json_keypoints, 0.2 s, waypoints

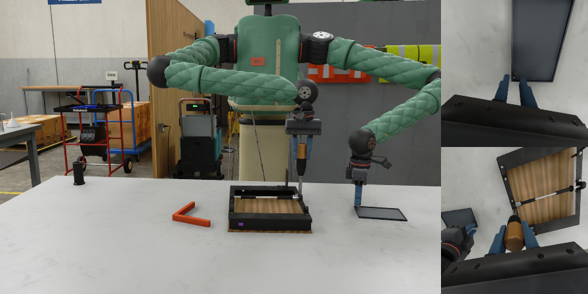R 696 112 196, 2 0 -100, 0 -100 0, 30. L 652 316 30, 1 1 -100, 96 -29 1, 22. Camera 1870 -38 475, -97 -10 -21, -10 99 0
{"right": {"points": [693.6, 111.7, 315.9, 696.5, 136.8, 195.9, 696.3, 86.3, 196.0]}, "left": {"points": [651.2, 315.4, 149.9, 672.3, 310.3, 30.0, 632.2, 322.4, 29.8]}}

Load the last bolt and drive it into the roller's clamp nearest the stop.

{"right": {"points": [692.3, 112.1, 311.6, 695.3, 132.6, 191.7, 695.2, 91.8, 191.6]}, "left": {"points": [651.1, 315.5, 149.9, 672.2, 310.3, 30.0, 632.1, 322.4, 29.8]}}
